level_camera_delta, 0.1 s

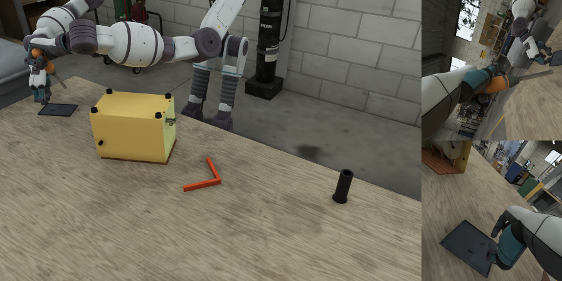R -722 806 1408, 1 100 0, 2 0 -100, 2, tips 24 42 133, 27 75 135, 9 54 93. L -599 530 1111, -61 74 -29, 72 37 -59, 0, tips 85 -117 98, 31 -39 87, 7 -40 73. Base. Camera 856, 0 58 81, 100 0 0

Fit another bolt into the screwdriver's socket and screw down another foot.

R500500500500500500499t500500500m500500500 L501499501501500500500t498500501i501500494m500495497 B500500500
